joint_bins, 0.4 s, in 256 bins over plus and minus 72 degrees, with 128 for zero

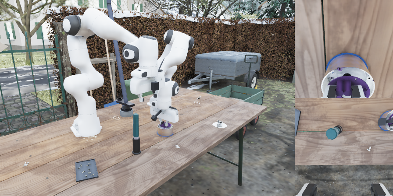R joints 5 -11 6 133 1 59 10, 529 -269 1084, 0 0 -100, 0 100 0, 80. L joints 7 31 38 127 -36 33 -195, 426 -37 837, 1 1 -100, -100 -5 -1, 21. Camera 1232 -954 1387, -69 66 -30, 69 72 0

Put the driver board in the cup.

128 128 128 128 128 128 128 255 129 129 127 128 127 127 129 0
